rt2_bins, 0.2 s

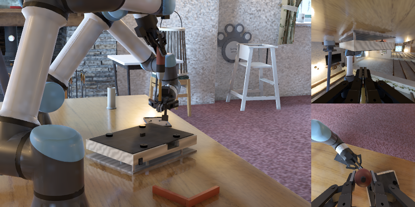R 515 200 339, 45 12 -88, 27 -96 1, 33. L 532 220 107, -50 -86 -13, 86 -50 0, 2. Camera -56 -1439 525, 32 92 -22, 95 -32 2

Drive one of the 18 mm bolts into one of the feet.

0 128 128 119 128 128 128 187 128 128 128 128 128 128 251
